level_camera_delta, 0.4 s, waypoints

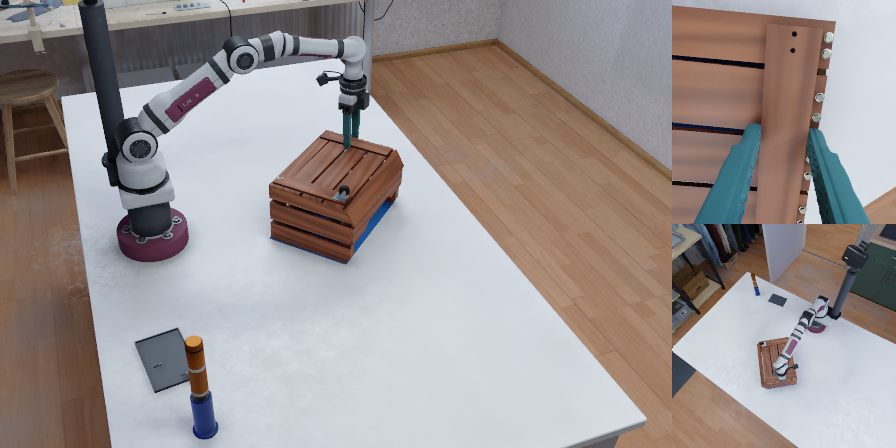R 56 968 1625, 0 100 0, 46 0 89, 37. Camera 1144, 1 61 79, 100 -2 0

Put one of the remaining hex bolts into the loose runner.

R500500500500499500515
